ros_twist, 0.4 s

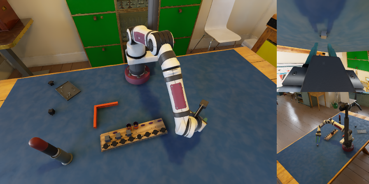R 410 233 64, -38 66 -65, -87 -50 0, 34. Camera 654 -95 614, -63 9 -77, 18 98 -3

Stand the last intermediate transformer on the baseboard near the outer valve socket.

twist: {linear: {x: 0.000, y: 0.004, z: -0.054}, angular: {x: 0.33, y: 0.19, z: 0.01}}
gripper: {position: 0.034}
